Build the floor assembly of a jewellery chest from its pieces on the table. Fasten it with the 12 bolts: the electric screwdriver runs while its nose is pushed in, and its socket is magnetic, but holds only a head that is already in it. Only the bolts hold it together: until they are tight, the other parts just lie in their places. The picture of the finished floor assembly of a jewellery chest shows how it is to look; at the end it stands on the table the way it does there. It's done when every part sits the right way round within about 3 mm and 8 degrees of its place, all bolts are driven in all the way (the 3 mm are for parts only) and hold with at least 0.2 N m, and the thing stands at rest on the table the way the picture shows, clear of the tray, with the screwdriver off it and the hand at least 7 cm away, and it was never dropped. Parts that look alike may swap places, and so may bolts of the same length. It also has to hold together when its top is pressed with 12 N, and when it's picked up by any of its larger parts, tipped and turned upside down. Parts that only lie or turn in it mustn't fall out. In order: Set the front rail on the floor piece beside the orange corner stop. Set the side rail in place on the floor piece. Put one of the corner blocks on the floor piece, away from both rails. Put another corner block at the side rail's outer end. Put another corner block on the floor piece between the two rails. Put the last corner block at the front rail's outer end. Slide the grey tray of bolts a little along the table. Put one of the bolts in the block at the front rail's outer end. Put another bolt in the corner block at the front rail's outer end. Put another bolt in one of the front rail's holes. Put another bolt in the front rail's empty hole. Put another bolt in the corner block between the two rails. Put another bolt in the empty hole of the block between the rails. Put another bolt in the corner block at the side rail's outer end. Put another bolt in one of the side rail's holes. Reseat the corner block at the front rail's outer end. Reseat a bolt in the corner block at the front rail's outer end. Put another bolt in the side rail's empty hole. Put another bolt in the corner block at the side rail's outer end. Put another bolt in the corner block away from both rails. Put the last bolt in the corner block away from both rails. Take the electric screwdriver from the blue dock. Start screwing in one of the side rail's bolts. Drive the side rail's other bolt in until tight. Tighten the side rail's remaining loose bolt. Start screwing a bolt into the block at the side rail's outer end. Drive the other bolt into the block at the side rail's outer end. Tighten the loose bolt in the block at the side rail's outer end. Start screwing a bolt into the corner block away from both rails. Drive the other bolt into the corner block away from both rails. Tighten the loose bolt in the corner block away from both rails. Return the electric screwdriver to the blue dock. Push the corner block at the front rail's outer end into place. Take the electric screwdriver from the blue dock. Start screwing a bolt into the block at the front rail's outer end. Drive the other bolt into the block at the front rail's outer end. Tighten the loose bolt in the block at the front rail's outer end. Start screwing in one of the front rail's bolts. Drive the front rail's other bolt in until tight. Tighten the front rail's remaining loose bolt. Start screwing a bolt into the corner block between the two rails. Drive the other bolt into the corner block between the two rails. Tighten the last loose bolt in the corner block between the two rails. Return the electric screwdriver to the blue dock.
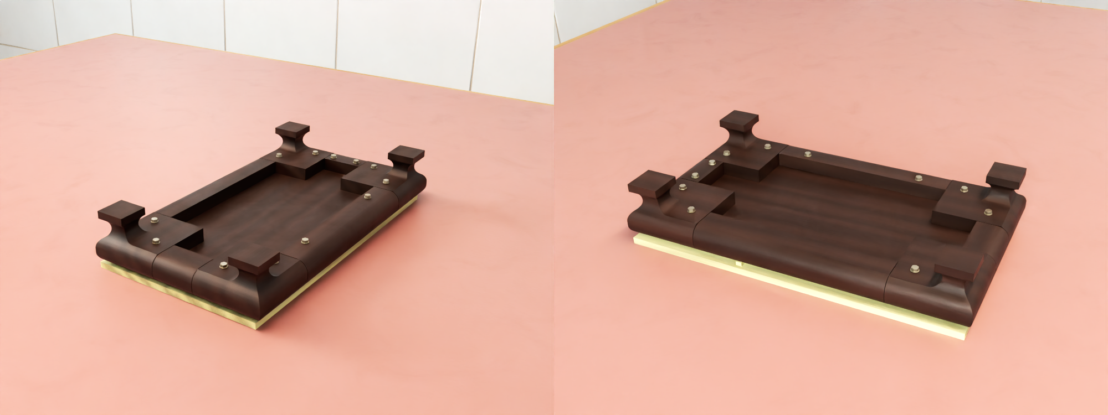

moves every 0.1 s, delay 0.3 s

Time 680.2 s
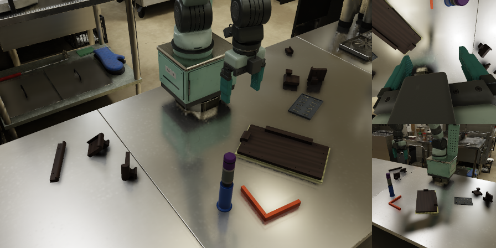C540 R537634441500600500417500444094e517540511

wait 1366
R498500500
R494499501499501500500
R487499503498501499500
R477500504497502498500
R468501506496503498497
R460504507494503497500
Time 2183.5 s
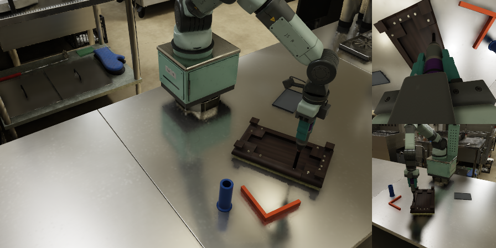C540 R588673443500600499437499422033e529569477

R499504501
hold
R499505501
hold
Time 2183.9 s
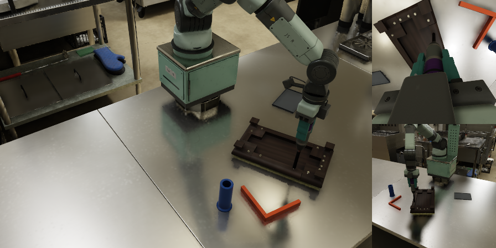C540 R588673443500600499437499422033e529569477

hold
hold
hold
hold
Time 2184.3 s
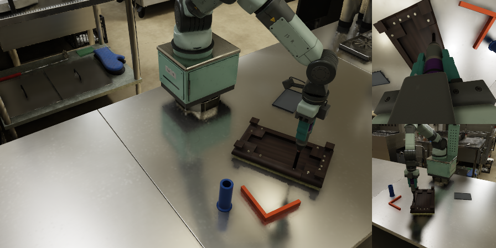C540 R588673443501600498437499422033e529569477

hold
hold
hold
R499504501
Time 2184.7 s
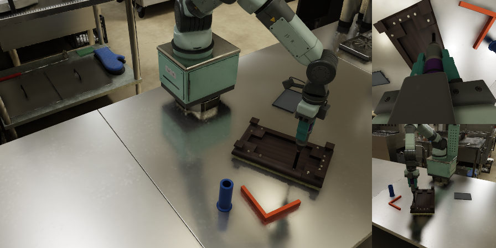C540 R588673443501600498437499422033e529569477

hold
R499504500
R499504500
hold
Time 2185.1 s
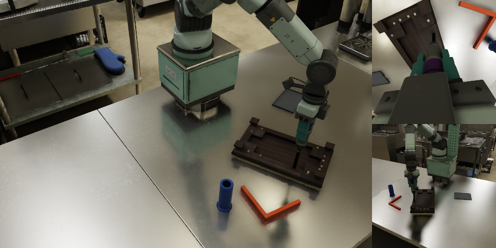C540 R588674443501600498437499422033e529569477

hold
R499504501
hold
hold
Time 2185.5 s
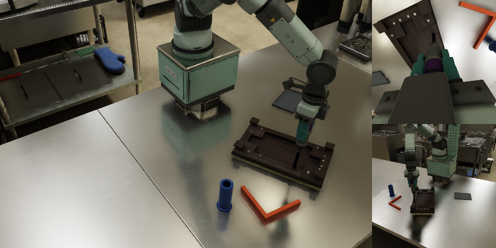C540 R588674443501600499437499422033e529569477

R499504500
hold
hold
R499504501
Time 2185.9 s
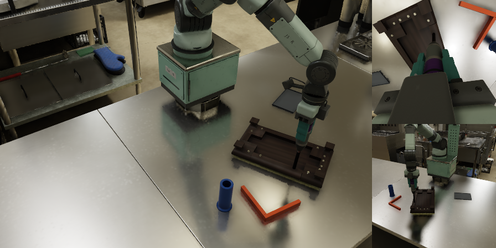C540 R588674443501600498437499422033e529570476

hold
hold
hold
hold
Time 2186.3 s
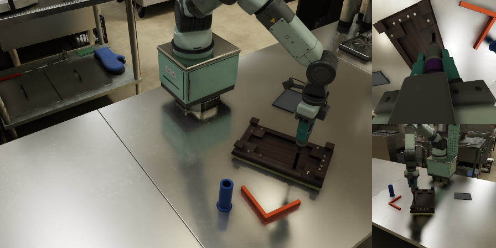C540 R588674443501600499437499422033e529570476

R499504501
hold
hold
R499504500
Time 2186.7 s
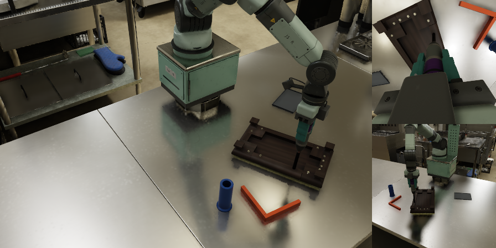C540 R588674443501600498437499422033e529570476

hold
hold
R499504501
hold
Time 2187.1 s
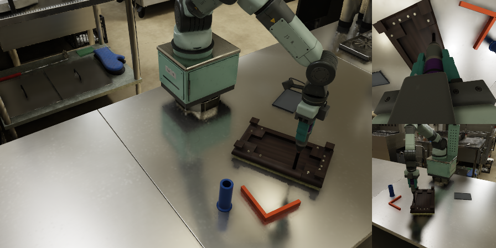C540 R588674443501600499437499422033e529570476

hold
hold
hold
hold
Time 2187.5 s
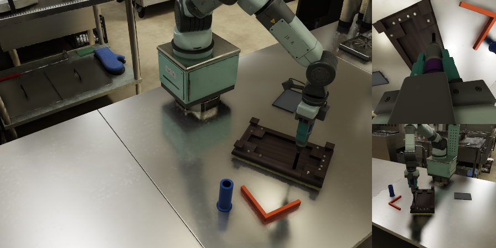C540 R588674443501600498438499422033e529570476

hold
hold
hold
R499504500
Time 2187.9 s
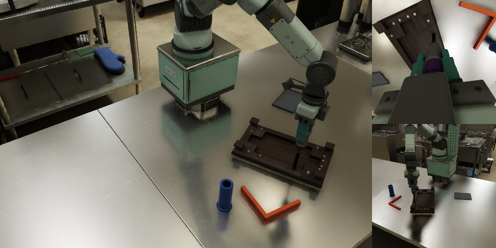C540 R588674443501600498437499422033e529570476

hold
R499505501
hold
R499504501
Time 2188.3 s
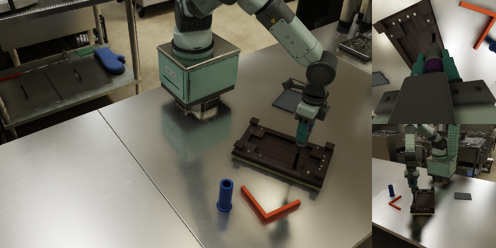C540 R588674443501600499437499422033e529570476

hold
R499503501
R499501501501498501500
R499498501501496501500
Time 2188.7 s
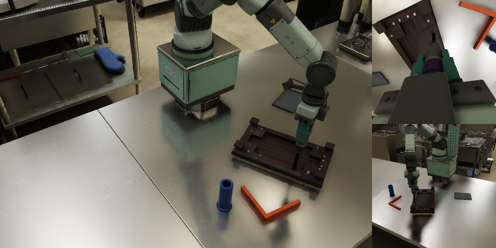C540 R588674443501600498437499422033e529570476

R499492500500497500500
R499488500
R500488500
hold
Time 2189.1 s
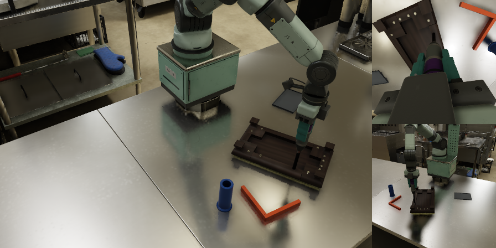C540 R588674443501600498440499420033e529569477

hold
hold
hold
R499498500
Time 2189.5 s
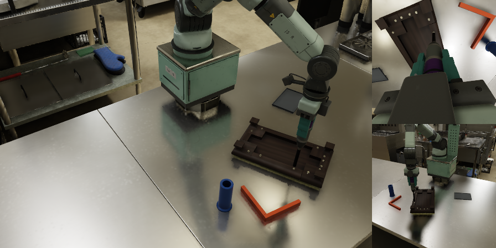C540 R588670443500600499441499420033e528568478

R497495501
R492492504501500500500
R483490509
R475489513501500500500
R470491516
R469496518501500500500e477484511
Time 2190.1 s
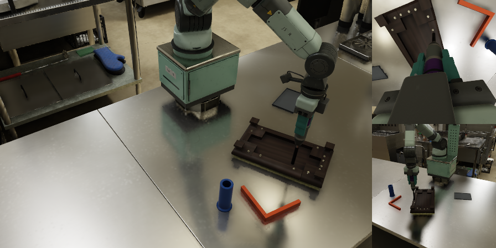C540 R583667445501600499441500420033e525565479

R469499518
R470500516501500500500
R478501512
R485501507501500500500
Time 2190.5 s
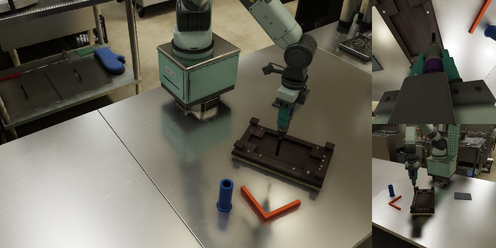C540 R569666453501600500441501420033e515557485

R493500503
hold
hold
hold
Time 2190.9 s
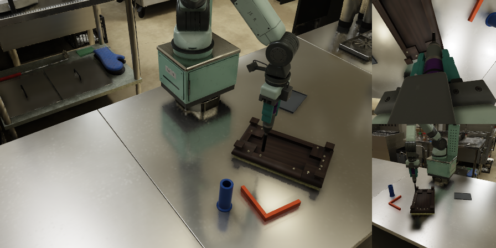C540 R564666455501600501441502420033e511554487

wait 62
R500500500
R499502501
R499505501
R499507501
R499508501
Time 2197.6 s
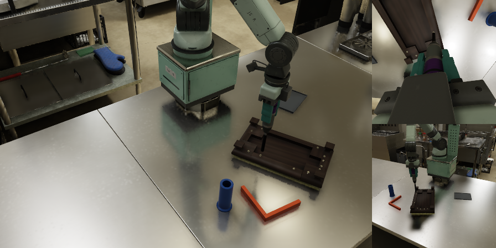C540 R563667455501600501440502420033e511554487

R499507501
R500505500
R500502500
R500500500
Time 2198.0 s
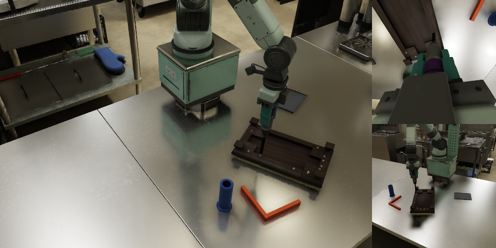C540 R563671456501600501441502420033e512555486

R500500501499500500500
hold
R500500501
hold
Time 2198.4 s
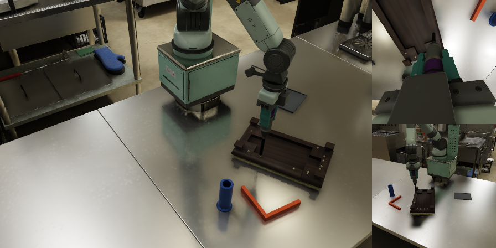C540 R563672456501600501441501420033e513556485

hold
R500500501499500501500
hold
R501500501
R500501501
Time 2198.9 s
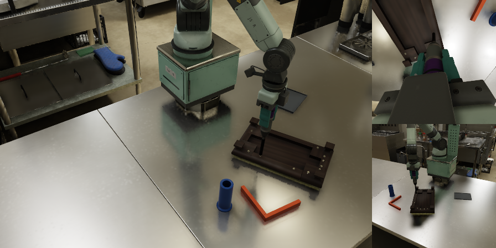C540 R563672456500600500440500420033e513555486

R500502501
R499504501
R499506501500500500500
R500506501
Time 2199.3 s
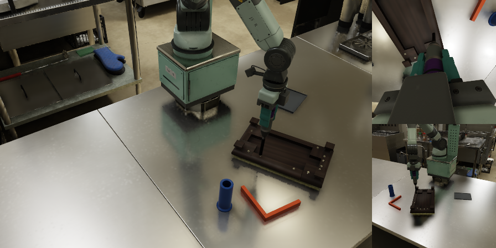C540 R563672457500600499441499420033e514555486

R500506500
hold
R498506500
hold
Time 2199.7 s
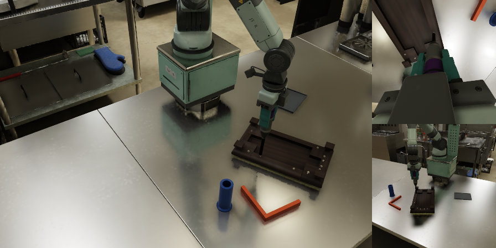C540 R563673457501600499441499419033e514556486

hold
hold
hold
hold
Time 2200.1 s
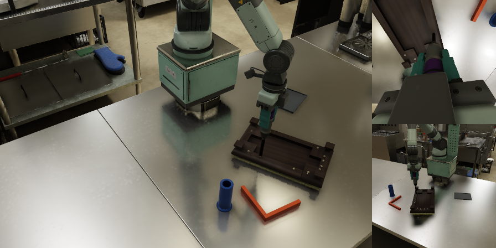C540 R563674457501600499441499420033e514556486

hold
hold
hold
hold
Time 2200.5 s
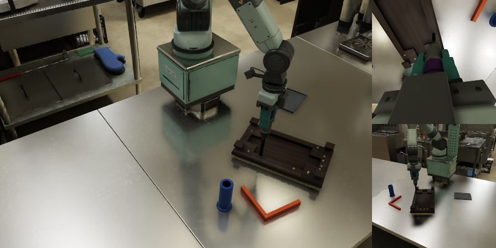C540 R563674457501600499441499420033e514556486

hold
hold
hold
hold
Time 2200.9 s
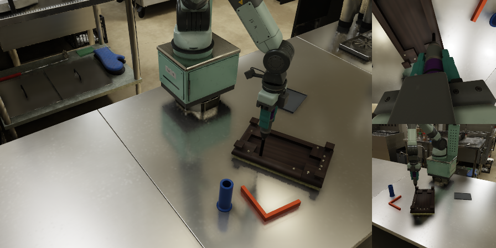C540 R563674457501600499441499420033e514556486

hold
hold
R499504501
hold
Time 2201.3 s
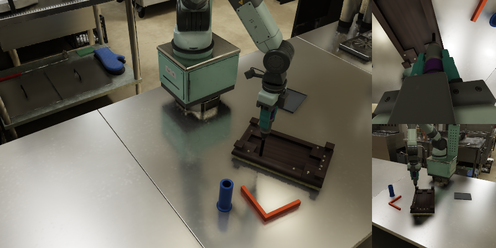C540 R563674457501600499441499420033e514556486

R500504501
R500504501
R499504501
hold
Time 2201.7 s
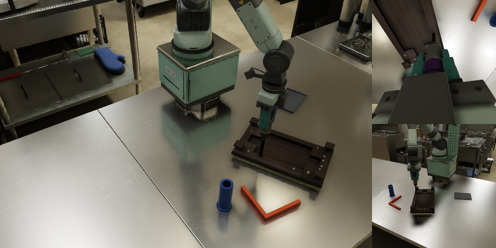C540 R563674457500600499441499420033e515556485

R499504501
hold
hold
R499504501
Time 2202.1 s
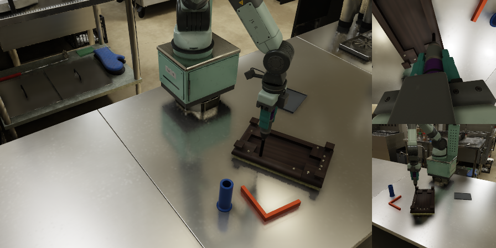C540 R563674457500600499441499420033e515556485

hold
hold
hold
hold
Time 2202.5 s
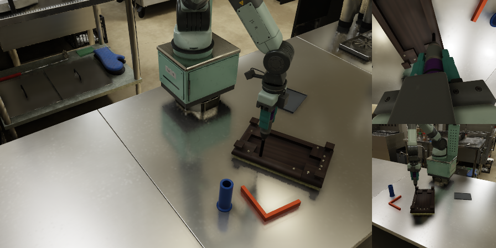C540 R563674457500600499441499420033e515556485

hold
hold
R499504500
hold
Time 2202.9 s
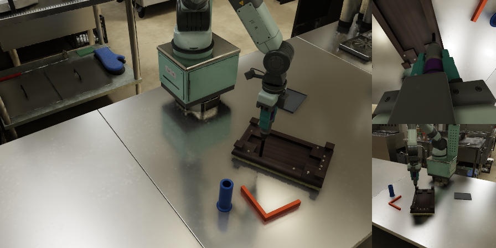C540 R563674457500600498441499419033e515556485

R499504501
hold
hold
hold
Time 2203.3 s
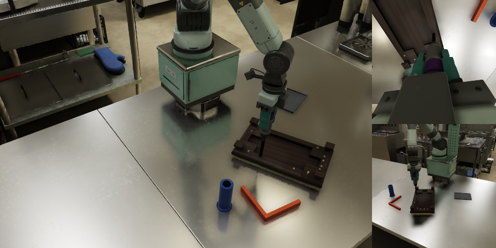C540 R563675457500600499441499420033e515556485

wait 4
R499503500500499500500
R499501500500497500500
R499497500500496500500
R500491500
R500487500500499501500
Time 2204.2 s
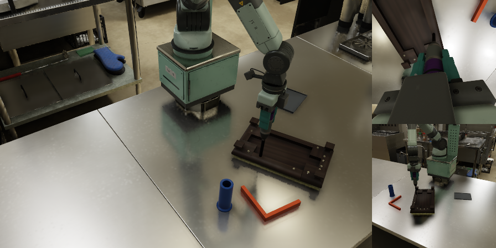C540 R563674457501600499442499418033e514556485

hold
R500496500
hold
hold
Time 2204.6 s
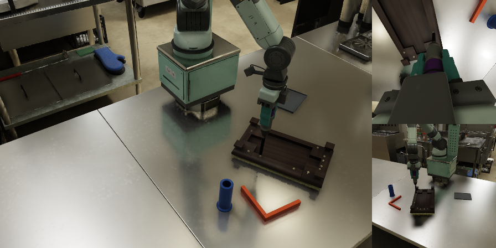C540 R563670457500600499444499417033e513554487

hold
R502498499
R505495497
R510492493
R520490487501500500500
R529490482
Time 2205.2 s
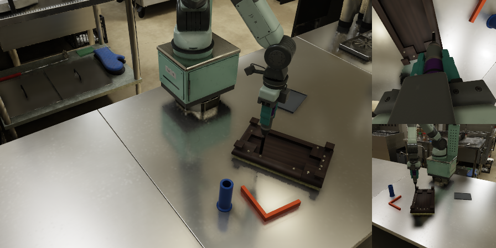C540 R564669456500600499444499417033e514554487

R533492480e514517485
R535495479500500499500
R535498479
R535499480
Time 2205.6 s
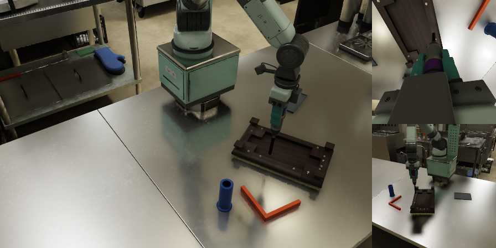C540 R575666449500600500444500417033e518559483

R535500480500500500500
R532501481501500500500
R524502485
R515502490
